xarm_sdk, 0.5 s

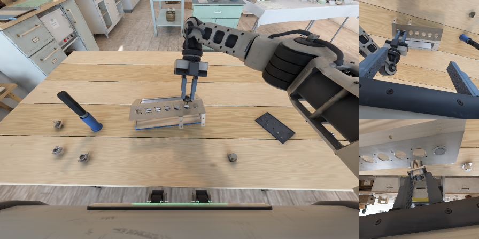R 452 -31 171, -56 8 -82, 10 -98 -17, 24. L 400 52 528, 0 0 -100, 0 100 0, 110. Base. Head 0 55. Camera 112 0 500, 57 0 -82, 0 -100 0
right.set_servo_cartesian([451.9, -30.7, 170.6, -168.3, 33.0, 12.5])
right.set_gripper_position(184)
left.set_servo_cartesian([400.2, 52.5, 527.7, 179.9, -0.2, -180.0])
left.set_gripper_position(850)
base.move(0.0, 0.0, 0.0)
head.move(0.0, 55.0)

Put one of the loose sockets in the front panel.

right.set_servo_cartesian([452.9, -30.5, 165.9, -168.8, 32.8, 12.1])
right.set_gripper_position(3)
left.set_servo_cartesian([399.9, 52.2, 527.9, 179.9, -0.2, -180.0])
